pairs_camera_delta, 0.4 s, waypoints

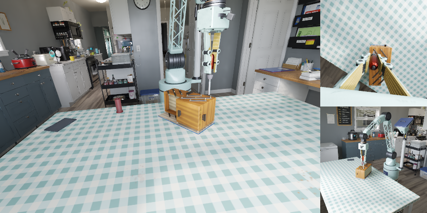R 239 -185 719, 7 92 39, -81 28 -52, 27. Base. Camera 430, -6 -92 -39

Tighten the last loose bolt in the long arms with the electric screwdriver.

position x=+5 y=+4 z=-6 grip=-27
